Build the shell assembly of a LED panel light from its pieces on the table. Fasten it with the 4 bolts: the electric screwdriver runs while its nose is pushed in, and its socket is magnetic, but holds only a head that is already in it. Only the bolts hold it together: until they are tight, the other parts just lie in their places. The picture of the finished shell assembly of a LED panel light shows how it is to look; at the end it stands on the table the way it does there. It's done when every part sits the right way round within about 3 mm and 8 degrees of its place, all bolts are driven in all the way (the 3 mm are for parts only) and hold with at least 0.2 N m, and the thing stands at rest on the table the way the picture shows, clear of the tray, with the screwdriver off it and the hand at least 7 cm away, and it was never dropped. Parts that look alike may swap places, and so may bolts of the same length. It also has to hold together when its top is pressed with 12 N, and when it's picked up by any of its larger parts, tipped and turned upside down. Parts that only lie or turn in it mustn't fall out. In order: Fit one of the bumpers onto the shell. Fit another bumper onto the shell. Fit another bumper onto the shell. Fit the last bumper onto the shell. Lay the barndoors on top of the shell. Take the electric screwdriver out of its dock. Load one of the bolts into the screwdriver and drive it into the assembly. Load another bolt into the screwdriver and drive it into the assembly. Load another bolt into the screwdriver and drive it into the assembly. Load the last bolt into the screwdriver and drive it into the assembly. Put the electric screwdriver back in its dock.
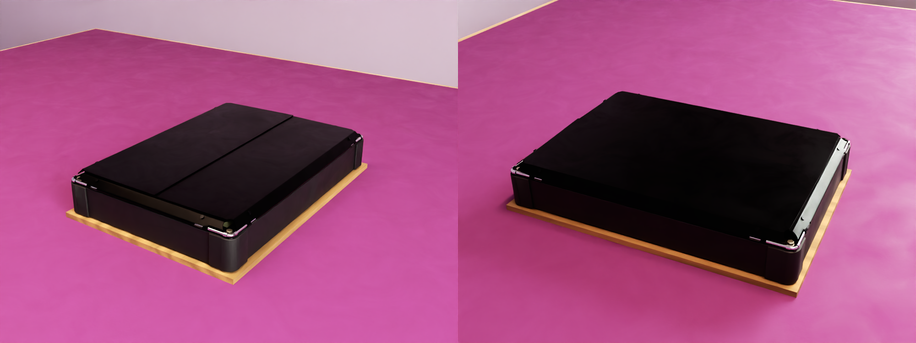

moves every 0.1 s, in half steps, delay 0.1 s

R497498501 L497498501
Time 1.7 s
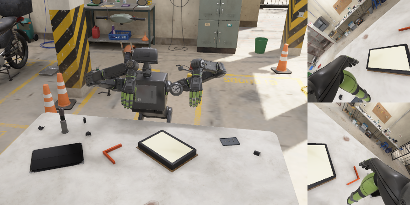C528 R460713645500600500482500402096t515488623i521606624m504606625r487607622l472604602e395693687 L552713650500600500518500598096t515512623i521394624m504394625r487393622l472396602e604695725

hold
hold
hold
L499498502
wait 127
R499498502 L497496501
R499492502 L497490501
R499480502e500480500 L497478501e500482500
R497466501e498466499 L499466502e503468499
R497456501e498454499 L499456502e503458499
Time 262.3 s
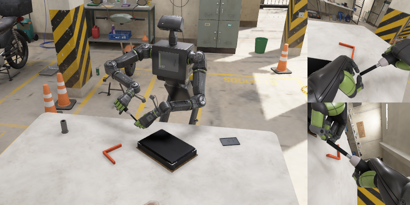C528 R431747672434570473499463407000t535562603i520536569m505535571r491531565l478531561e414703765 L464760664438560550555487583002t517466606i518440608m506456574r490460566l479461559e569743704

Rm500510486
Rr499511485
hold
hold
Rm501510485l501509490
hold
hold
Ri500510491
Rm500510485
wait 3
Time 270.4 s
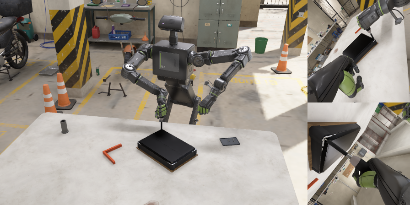C528 R494742655433511426574508434000t535562603i520536569m505534570r491531565l478531561e447699737 L573747665500600500584500554002t517466606i518440608m506456574r490460566l479461559e643666723

R498500499
R500498500
R502498501
R503498502
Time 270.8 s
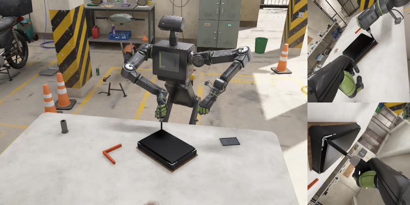C528 R494742654433511426574508434000t535562603i520536569m505534570r491531565l478531561e447699737 L573747665500600500584500554002t517466606i518440608m506456574r490460566l479461559e643666723

R503498507
hold
R500496507
R497498508
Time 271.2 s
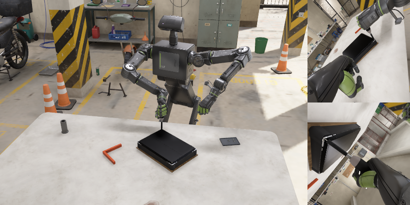C528 R495742655433511426574508434000t535562603i520536569m505534570r491531565l478531561e448699737 L573747664500600500584500554002t517466606i518440608m506456574r490460566l479461559e643666723

R497498505
R496498502
Ri500509490l502509489
R497498501
hold
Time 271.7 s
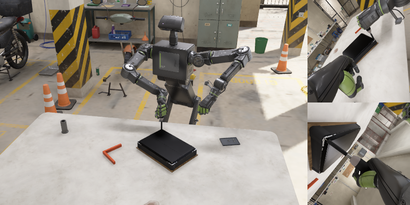C528 R494742655433511426574508434000t535562603i520536569m505534570r491531565l478531561e447699737 L573747665500600500584500554002t517466606i518440608m506456574r490460566l479461559e643666723

R500498500
hold
R501498503
hold
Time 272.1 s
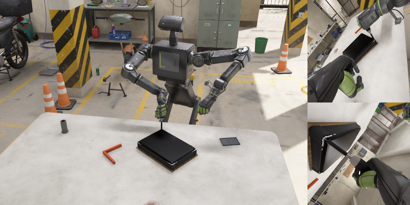C528 R494742654433511426574508434000t535562603i520536569m505534570r491531565l478531560e447699737 L573747665500600500584500554002t517466606i518440608m506456574r490460566l479461559e643666723

Ri499509490
Rl501509490
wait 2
R499502502
R497508501i500509490
R496512502
R496510502
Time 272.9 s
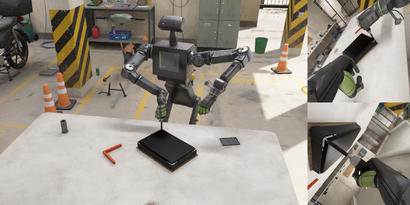C528 R494743654433511426574508434000t535562603i520536569m505534570r491531565l478531561e448700737 L573747665500600500584500554002t517466606i518440608m506456574r490460566l479461559e643666723

R497510501
R499508502
R499506504
R499506504
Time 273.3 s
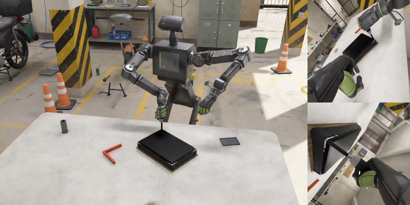C528 R494744654433512426574508434000t535562603i520536569m505534570r491531565l478531561e448701737 L573747665500600500584500554002t517466606i518440608m506456574r490460566l479461559e643666723

R501506503
R502506504
R504506505
R503506507
